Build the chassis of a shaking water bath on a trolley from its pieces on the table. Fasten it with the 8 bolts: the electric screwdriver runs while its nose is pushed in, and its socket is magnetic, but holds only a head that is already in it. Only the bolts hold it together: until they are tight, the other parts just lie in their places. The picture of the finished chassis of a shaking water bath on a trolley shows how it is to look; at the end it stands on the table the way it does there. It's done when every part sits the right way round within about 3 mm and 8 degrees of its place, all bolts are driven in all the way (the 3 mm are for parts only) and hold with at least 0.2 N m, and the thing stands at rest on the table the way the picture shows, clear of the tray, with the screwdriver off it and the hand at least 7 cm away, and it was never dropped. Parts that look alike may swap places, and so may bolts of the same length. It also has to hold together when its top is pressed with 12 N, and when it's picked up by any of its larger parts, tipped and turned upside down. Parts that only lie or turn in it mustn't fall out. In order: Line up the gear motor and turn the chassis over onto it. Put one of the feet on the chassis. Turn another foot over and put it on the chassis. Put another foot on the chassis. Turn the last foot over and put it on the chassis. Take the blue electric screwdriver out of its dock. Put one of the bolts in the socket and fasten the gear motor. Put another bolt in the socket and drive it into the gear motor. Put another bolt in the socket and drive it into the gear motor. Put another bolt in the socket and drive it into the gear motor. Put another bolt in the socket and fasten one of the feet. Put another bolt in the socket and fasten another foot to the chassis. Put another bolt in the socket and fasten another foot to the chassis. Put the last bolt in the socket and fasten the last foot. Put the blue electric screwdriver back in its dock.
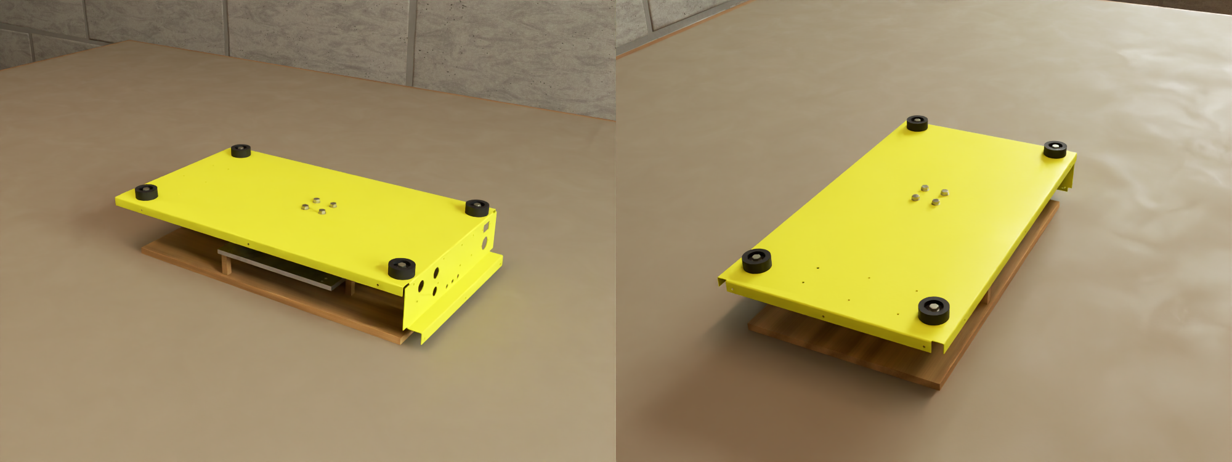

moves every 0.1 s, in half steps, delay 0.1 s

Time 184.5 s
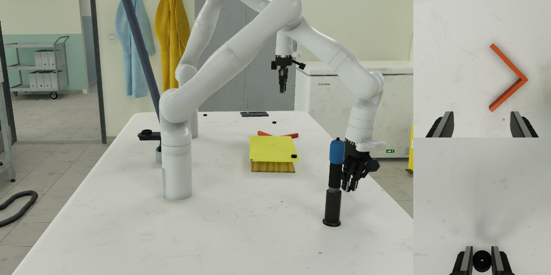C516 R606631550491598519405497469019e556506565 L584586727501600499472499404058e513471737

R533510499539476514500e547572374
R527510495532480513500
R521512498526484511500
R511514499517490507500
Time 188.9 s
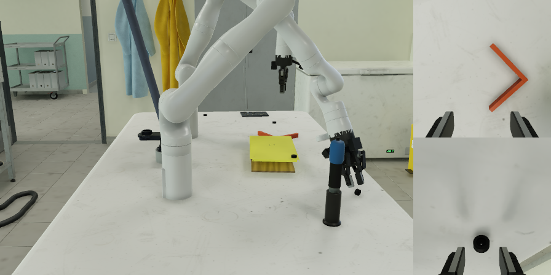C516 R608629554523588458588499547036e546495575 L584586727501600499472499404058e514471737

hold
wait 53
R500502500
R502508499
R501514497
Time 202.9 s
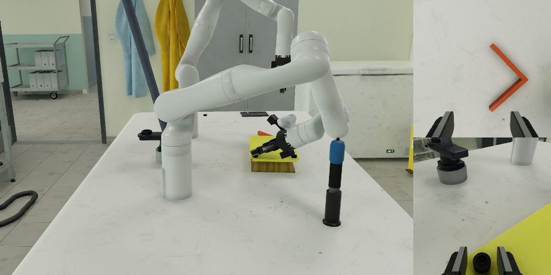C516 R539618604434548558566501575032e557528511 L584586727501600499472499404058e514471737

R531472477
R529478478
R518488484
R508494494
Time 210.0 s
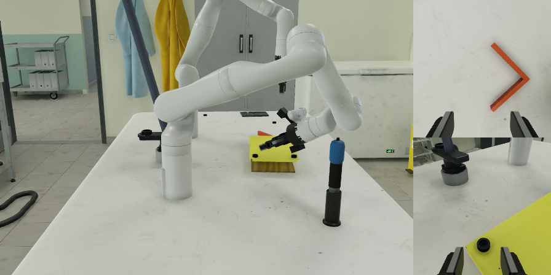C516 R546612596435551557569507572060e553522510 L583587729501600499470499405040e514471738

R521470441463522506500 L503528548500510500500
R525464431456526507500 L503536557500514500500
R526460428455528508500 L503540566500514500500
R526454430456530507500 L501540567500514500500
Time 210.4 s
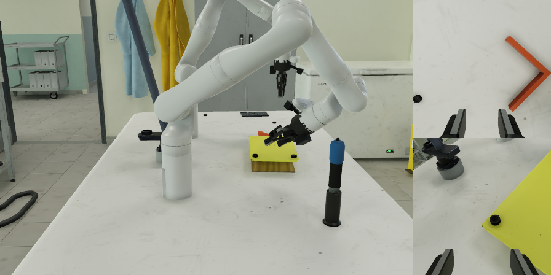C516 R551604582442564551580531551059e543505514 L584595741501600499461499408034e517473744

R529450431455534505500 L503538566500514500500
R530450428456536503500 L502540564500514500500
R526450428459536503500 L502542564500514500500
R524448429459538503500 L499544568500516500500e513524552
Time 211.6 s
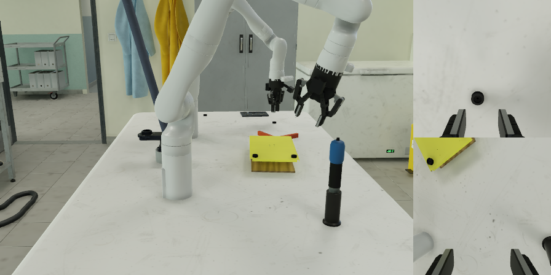C516 R567572537478595520572530437059e511473533 L586621781500600498435499424034e526490772

R531480416472550490500 L500514509
R531490416476550488500
R528498420476548485500
R526508425479544486500
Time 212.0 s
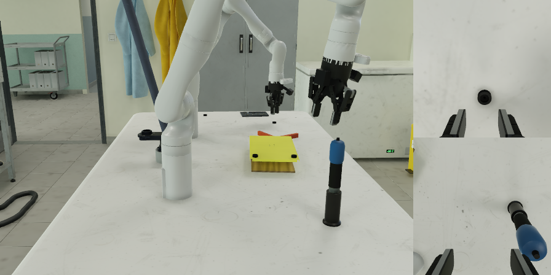C516 R574570519491599507544510411059e508472535 L586623782500600499434499425034e527491773

R521516441485536488500
R515518460490524489500 L500500500
R509510479494514492500
hold
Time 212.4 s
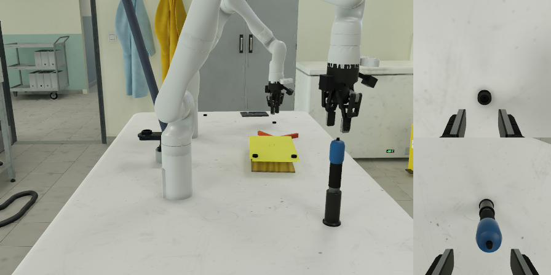C516 R577573509499600500525501403059e507471535 L586623782500600499434499425034e527491773

R502502499
hold
hold
R500500500
hold
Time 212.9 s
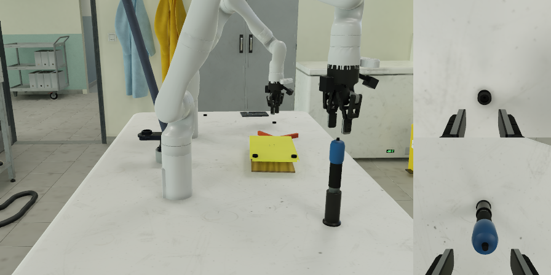C516 R577573509500600500525500403059e507471535 L586623782500600499434499425034e527491773

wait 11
L500502500
L500508500
L499520498
L498534496
L496542497
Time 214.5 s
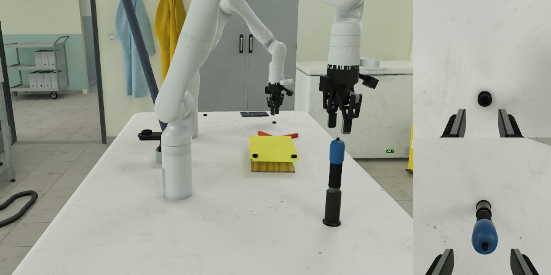C516 R577573509500600500525500403059e507471535 L586626782500600499434499425034e529492774

L496538497
L499528498
L501518497
L500512500
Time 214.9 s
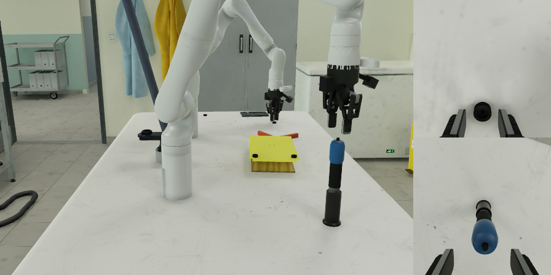C516 R577573509500600500525500403059e507471535 L585634781500600499434499425034e532496775

hold
hold
L500500500500500500484
hold
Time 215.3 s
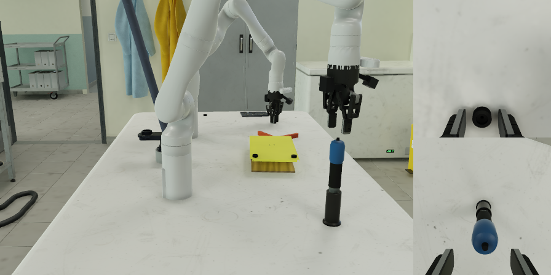C516 R577573509500600500525500403059e507471535 L585635781500600499434499425034e532496775

hold
hold
hold
L499496498500500500497
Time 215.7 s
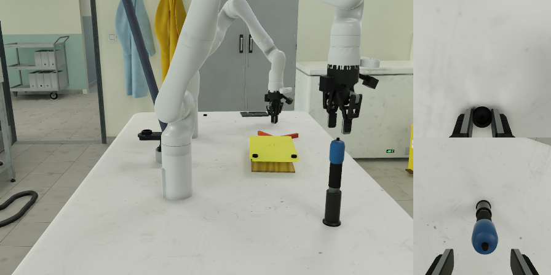C516 R577573509500600500525500403059e507471535 L585634781500600499434499425020e532496775

L499488498
L499478489
L498474479
L500474457
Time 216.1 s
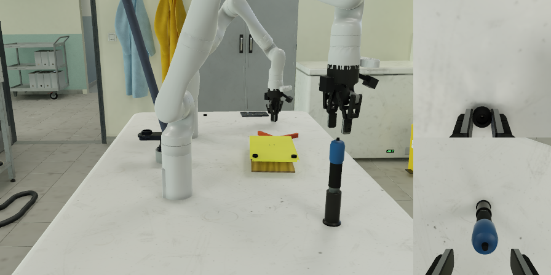C516 R577573509500600500525500403059e507471535 L585631779500600499434499424019e531493773

L503480437
L502484422
L497490416
L495488417
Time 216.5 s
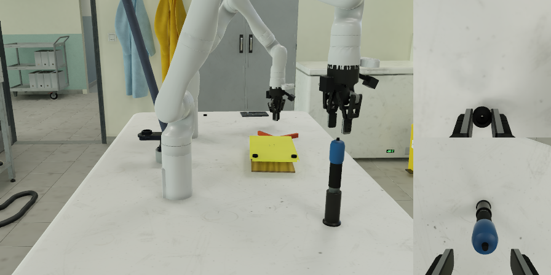C516 R577573509500600500525500403059e507471535 L585627764500600499434499424019e532488763

L495488421
L498484422
L494486415
L494484411
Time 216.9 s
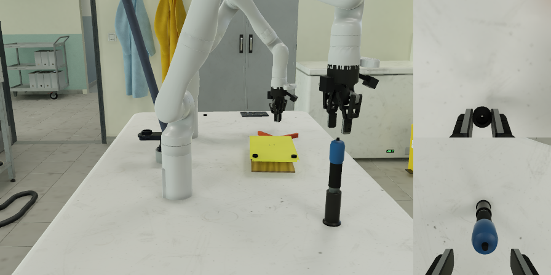C516 R577573509500600500525500403059e507471535 L584624746500600499434499425019e532484753

L490486413
L492486416
L494488420
L498486422
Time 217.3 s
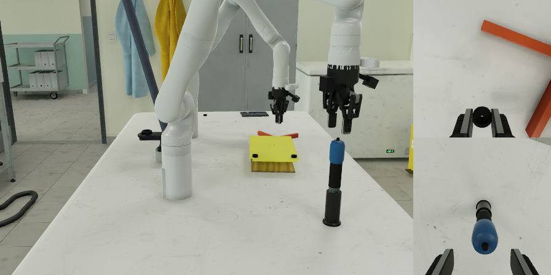C516 R577573509500600500525500403059e507471535 L582621727501600499435500424019e532481742

L496488419
L498486418
L500482419e502496465
L499484421
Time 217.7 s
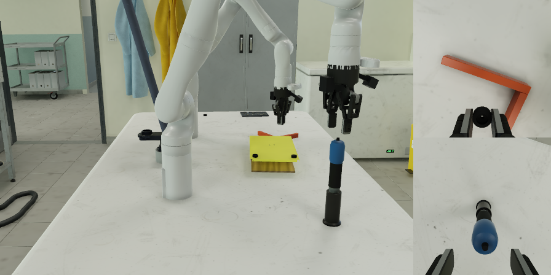C516 R577573509500600500525500403059e507471535 L581618710500600499435499424019e533480733

L498488422
L496488419
L497488416
L498486413
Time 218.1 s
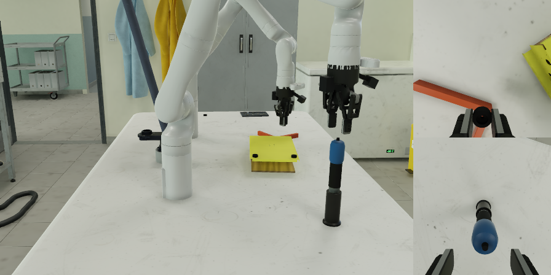C516 R577573509500600500525500403059e507471535 L581615692501600499434499425019e533480723

L495486417
L499486420
L498492427
L497498443
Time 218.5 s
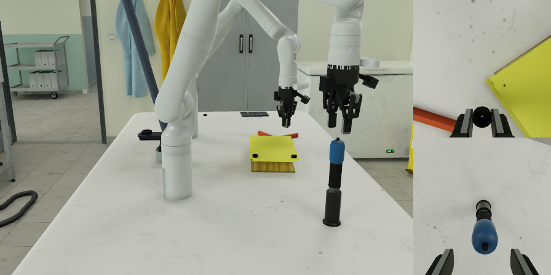C516 R577573509500600500525500403059e507471535 L580612675500600499434499424019e534481714

L498502461
L501502479
hold
hold
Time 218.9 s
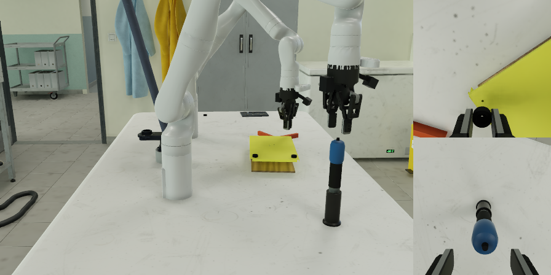C516 R577573509500600500525500403059e507471535 L580612669500600499434499425019e535482710

hold
L500500500
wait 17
L500502500
L501510502
L501520502
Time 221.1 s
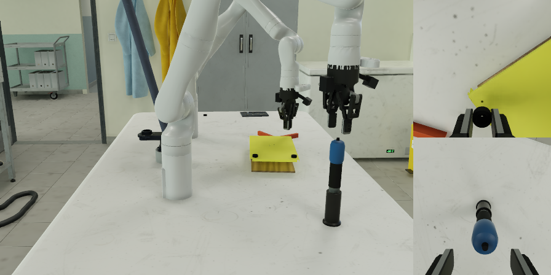C516 R577573509500600500525500403059e507471535 L580613669500600499434499425019e536483710

L500530500
L499530498
L500524500
L502512499
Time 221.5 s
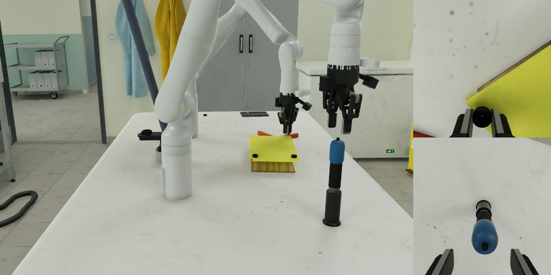C516 R577573509500600500525500403059e507471535 L580619669500600499434499425019e539485709

L498508501
hold
hold
L502500499500500500512
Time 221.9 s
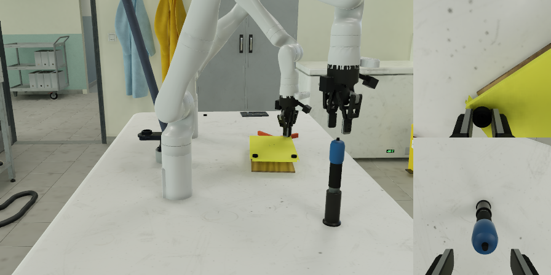C516 R577573509500600500525500403059e507471535 L580620669500600499434499425019e539486708

hold
L500500500
hold
L500496500
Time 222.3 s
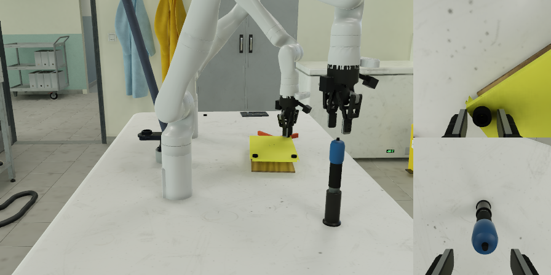C516 R577573509500600500525500403059e507471535 L580620669500600499434499425032e539486708

L498490501
L498480501
L499470503
L503464501
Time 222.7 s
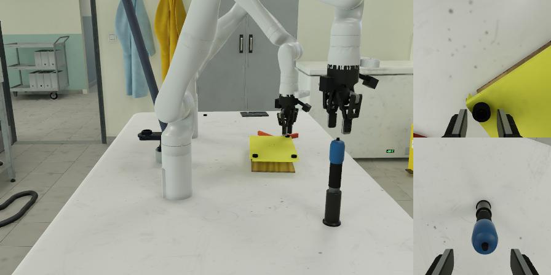C516 R577573509500600500525500403059e507471535 L579617669500600499434499425032e537484710

L502470499
L499482498
L499492498
hold
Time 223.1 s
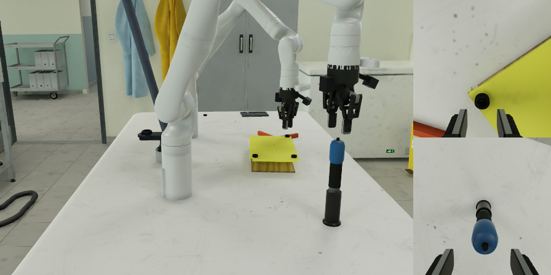C516 R577573509500600500525500403059e507471535 L580612669500600499434499425032e535482711

L500500500
hold
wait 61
L498498505500500500506
L494498514
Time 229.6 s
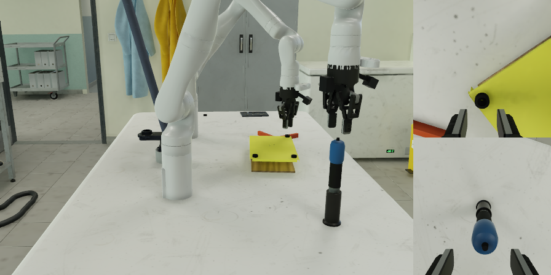C516 R577573509500600500525500403059e507471535 L580612669500600499434499425032e535482711

L486496530
L473496548500500500497
L468494564
L462492574
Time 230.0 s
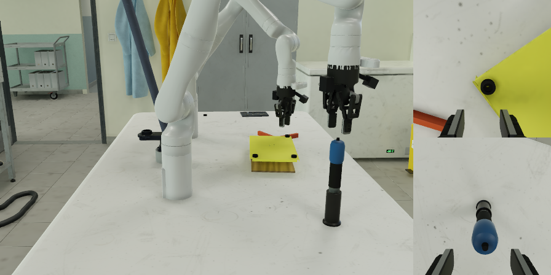C516 R577573509500600500525500403059e507471535 L576611677500600499434499425038e530478716

L461490581
L459492582
L457494581
L456494580
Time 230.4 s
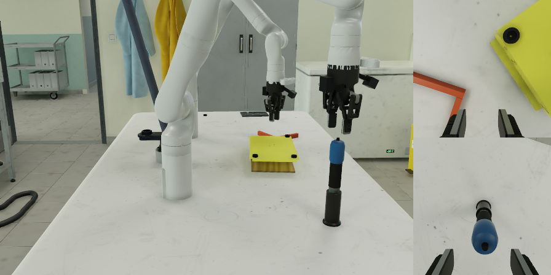C516 R577573509500600500525500403059e507471535 L567609695501600499434499425034e519472726

L456494580
L456496580
L455500578
L457502577
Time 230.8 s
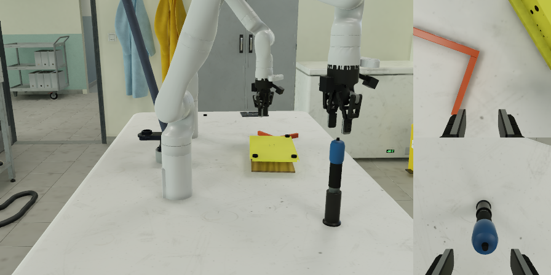C516 R577573509500600500525500403059e507471535 L558608712501600499434499425034e508468732

L456500580
L456498584
L455500587
L455504587
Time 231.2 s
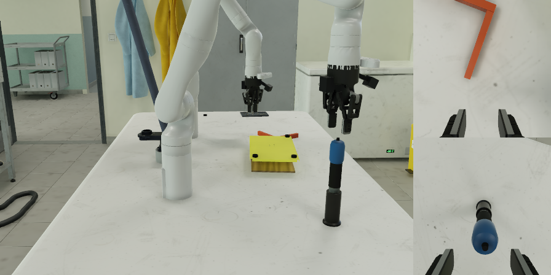C516 R577573509500600500525500403059e507471535 L548608730501600499434499425034e498466737

L456504584
L453504583
L453506583
L455508587e479502529
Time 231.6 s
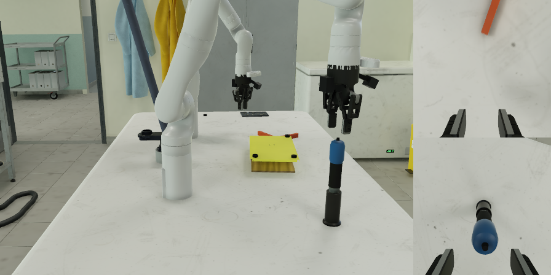C516 R577573509500600500525500403059e507471535 L538609748500600498434499425034e492465741

L458508588
L458508588
L459506585
L459504582
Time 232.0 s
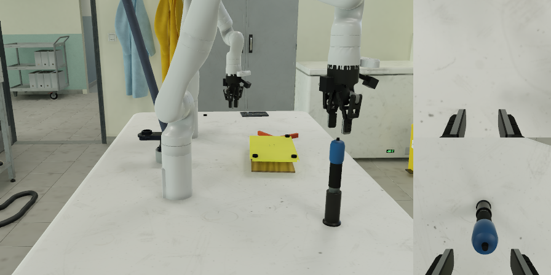C516 R577573509500600500525500403059e507471535 L529611767501600498434499425034e488466748

L459508580
L454514580
L454516580
L459512580
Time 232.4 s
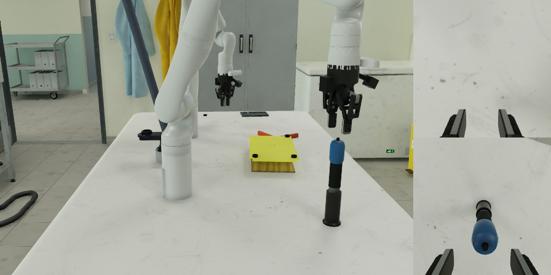C516 R577573509500600500525500403059e507471535 L519613785500600498434499425034e485468757

L462510583
L459510582
L458512579
L458514579
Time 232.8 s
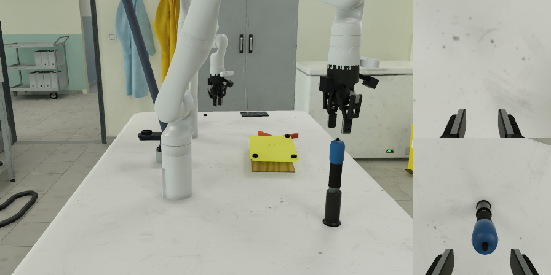C516 R577573509500600500525500403059e507471535 L511615803500600498434499425034e481472767

L459518580
L459518580
L460518575
L464518564
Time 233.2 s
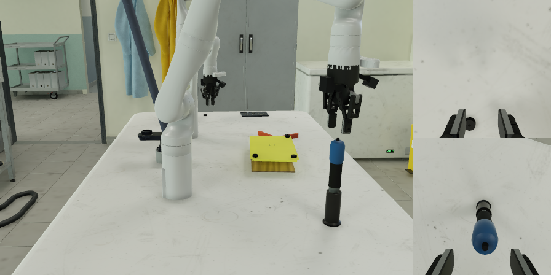C516 R577573509500600500525500403059e507471535 L502619820500600498434499425034e477478779

L472518546
L483516527
L492512515
hold
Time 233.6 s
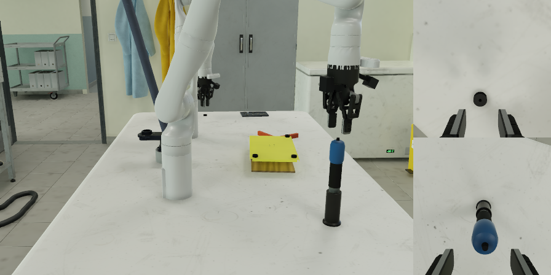C516 R577573509500600500525500403059e507471535 L497623829500600498434499425034e474482784

hold
hold
L500500500
hold
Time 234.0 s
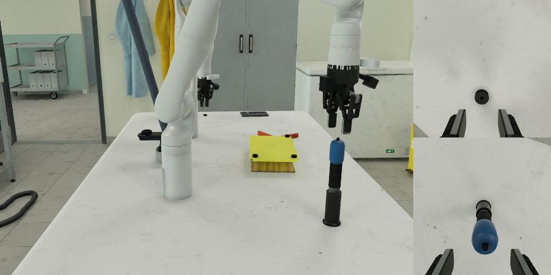C516 R577573509500600500525500403059e507471535 L496623830500600499434499425034e474482784

hold
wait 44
L500500500499500498505
L500500500499496494500
L500502500499492489500
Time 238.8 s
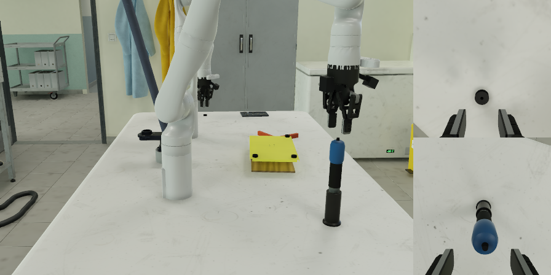C516 R577573509500600500525500403059e507471535 L497623829502600498435500424040e473482784

L500506500498486479496
L500508500497480468500
L496508502495474460500
L498506501491472453500
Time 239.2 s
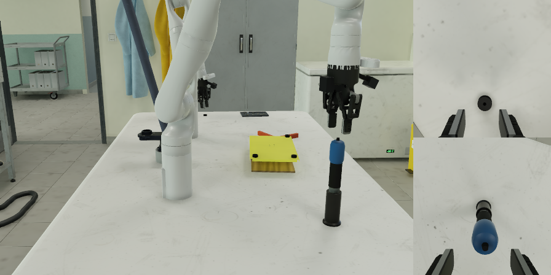C516 R577573509500600500525500403059e507471535 L496624830523597497447510416036e457485786

L496506500489470449500
L496506502487470450500
L496506502486474451500
L496506502485476454500
